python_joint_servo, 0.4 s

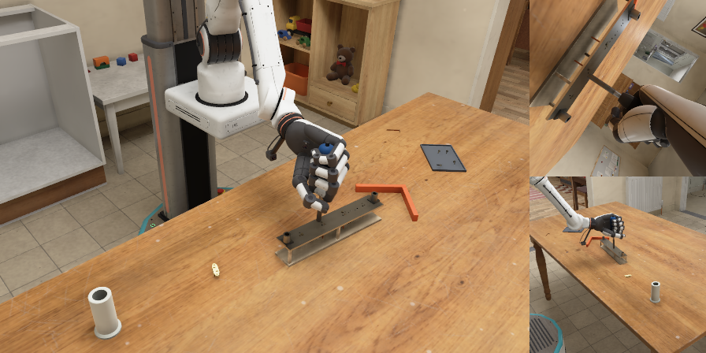R joints 22 24 123 9 -51 -75, 709 -298 168, 54 -82 -19, 81 56 -15, 0, tips 49 91 145, 29 59 91, 8 55 92, -14 51 86, -31 49 81. Torso joints 448. Base. Camera 1178 -887 717, -60 58 -55, 69 72 1
arm.servo_j([0.382, 0.426, 2.141, 0.164, -0.888, -1.304])
arm.gripper.move(0.000)
arm.move_thumb(0.049, 0.091, 0.145)
arm.move_index(0.029, 0.059, 0.091)
arm.move_middle(0.008, 0.055, 0.092)
arm.move_ring(-0.014, 0.051, 0.086)
arm.move_little(-0.031, 0.049, 0.081)
torso.move(0.448)
base.move(0.000, 0.000, 0.000)

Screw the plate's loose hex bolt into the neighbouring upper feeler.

arm.servo_j([0.396, 0.409, 2.134, 0.130, -0.854, -1.292])
arm.move_thumb(0.049, 0.092, 0.145)
arm.move_index(0.029, 0.067, 0.084)
arm.move_middle(0.008, 0.064, 0.086)
arm.move_ring(-0.015, 0.060, 0.079)
arm.move_little(-0.032, 0.058, 0.071)
